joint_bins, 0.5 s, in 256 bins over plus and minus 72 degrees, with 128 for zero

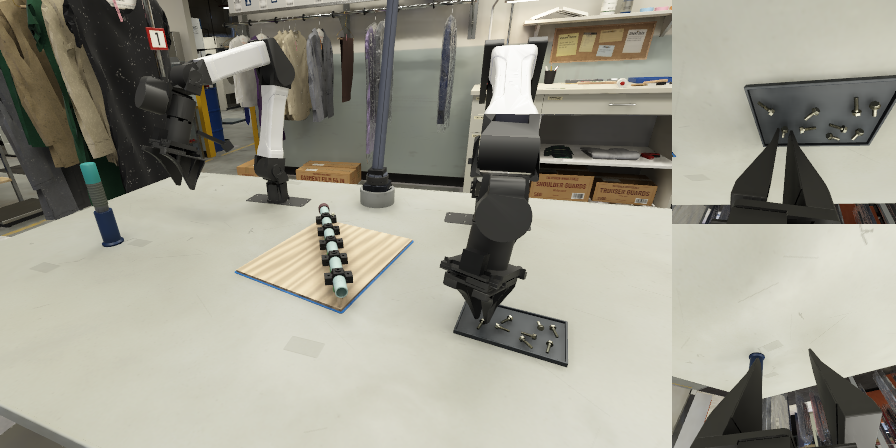R joints -23 -13 116 53 88 -4, 313 -402 127, 39 -13 -91, 31 95 0, 61. L joints 0 31 87 49 84 -24, 478 300 22, 23 -10 -97, 42 91 0, 13. Camera 971 268 381, -84 -35 -41, -37 93 -4

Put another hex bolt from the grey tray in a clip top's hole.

128 128 128 128 128 128 209 128 129 129 126 128 128 30
